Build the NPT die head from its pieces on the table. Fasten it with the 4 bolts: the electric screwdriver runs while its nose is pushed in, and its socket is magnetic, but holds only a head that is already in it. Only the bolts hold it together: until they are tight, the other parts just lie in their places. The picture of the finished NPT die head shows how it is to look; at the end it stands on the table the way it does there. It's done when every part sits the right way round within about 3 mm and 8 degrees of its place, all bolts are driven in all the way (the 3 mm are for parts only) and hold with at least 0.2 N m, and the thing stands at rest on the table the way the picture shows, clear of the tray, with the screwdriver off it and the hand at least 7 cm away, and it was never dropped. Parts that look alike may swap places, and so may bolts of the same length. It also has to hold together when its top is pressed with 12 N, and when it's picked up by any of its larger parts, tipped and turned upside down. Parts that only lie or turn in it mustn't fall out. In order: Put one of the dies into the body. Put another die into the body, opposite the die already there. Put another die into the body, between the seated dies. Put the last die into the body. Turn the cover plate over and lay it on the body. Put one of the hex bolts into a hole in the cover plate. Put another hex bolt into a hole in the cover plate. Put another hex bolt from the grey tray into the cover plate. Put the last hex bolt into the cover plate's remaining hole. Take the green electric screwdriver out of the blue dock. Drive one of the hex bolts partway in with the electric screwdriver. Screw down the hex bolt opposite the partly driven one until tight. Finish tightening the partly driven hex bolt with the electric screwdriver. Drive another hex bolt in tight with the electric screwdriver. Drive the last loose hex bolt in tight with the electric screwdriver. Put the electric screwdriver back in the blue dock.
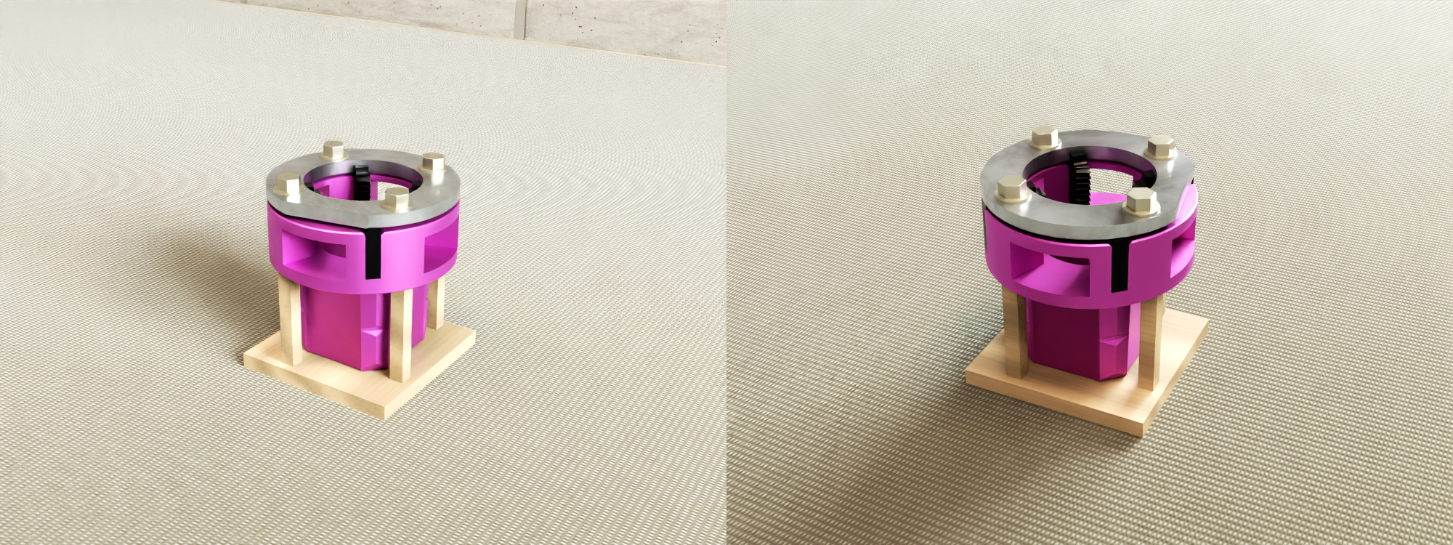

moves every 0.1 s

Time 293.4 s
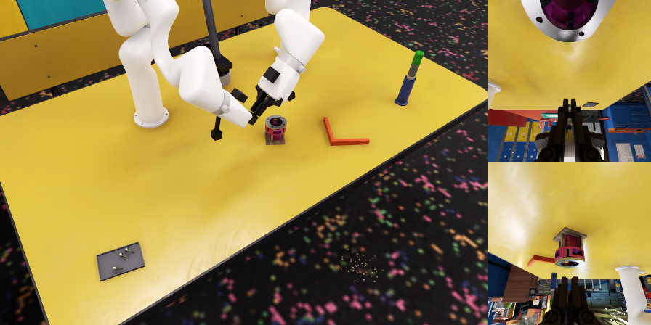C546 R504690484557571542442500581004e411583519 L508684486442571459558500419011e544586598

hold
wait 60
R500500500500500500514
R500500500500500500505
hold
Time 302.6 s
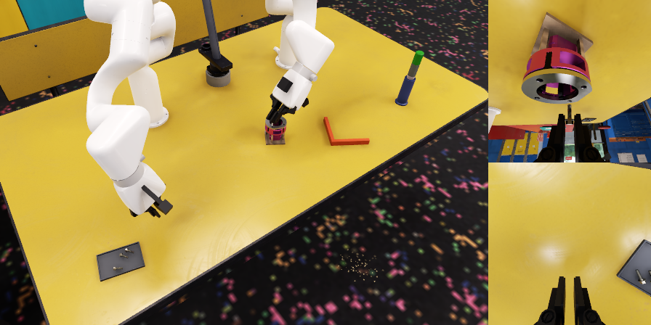C546 R439703401523597507442519421010e431593492 L521697492448575460558498419011e546587596

R469510459487472505500
R470513459488473505500
R475519467491478505500
R482522475493484504500
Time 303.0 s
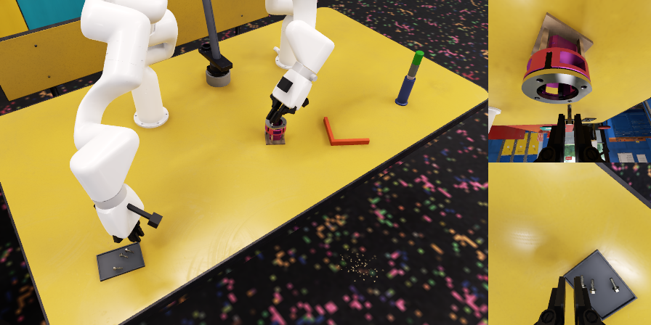C546 R429707387515599500470505405010e432600482 L521697493448575460558498419011e546587596

R489522486496490502500
R494519493497495501500
R499512498
R501508500
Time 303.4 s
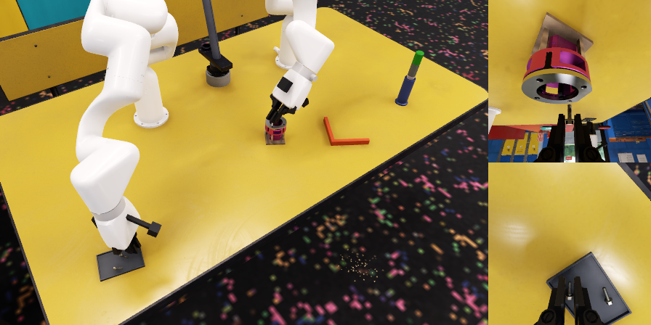C546 R426716383514599497479500402010e432604477 L521697492448575460558498419011e546587596

hold
hold
hold
hold
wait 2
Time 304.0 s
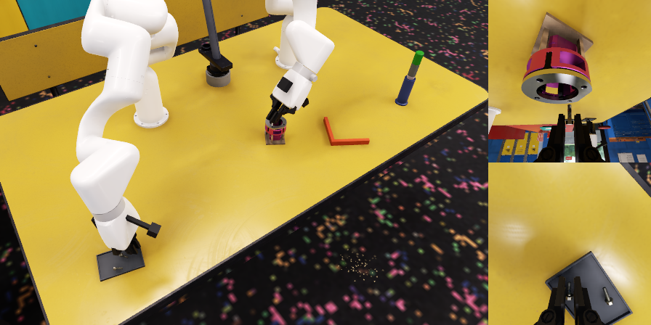C546 R426716383513599497479500402010e432604477 L521697492448575460558498419011e546587596

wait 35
R500501501 L500500500501500500500
R500502501501501500500 L500500500502500501500
R501503501 L501501499
R501504500 L501503499
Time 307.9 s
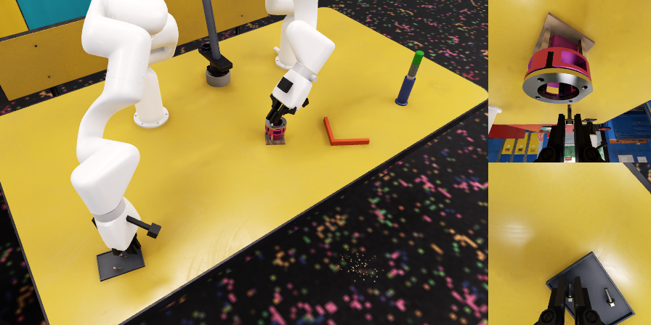C546 R426716383513599497478500402010e432605476 L521697492447576462558500419011e546587596

R500505500 L500504500
R500506500 L500504500
R500505500 L500504501
R500505500 L500504500
